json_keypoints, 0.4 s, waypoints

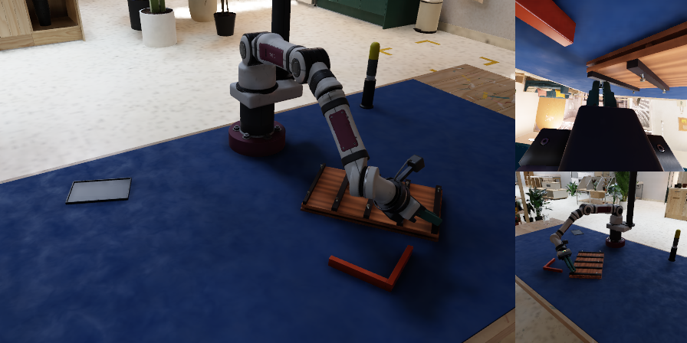R 564 109 45, 14 80 -58, -98 17 0, 6. Camera 1036 -634 653, -72 45 -53, 52 85 1
{"arm": {"points": [546.9, 12.6, 114.5, 576.5, 106.4, 44.5, 550.9, 111.0, 44.6]}}

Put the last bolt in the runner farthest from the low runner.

{"arm": {"points": [546.8, 12.7, 112.5, 573.5, 107.0, 42.6, 553.7, 110.5, 42.6]}}
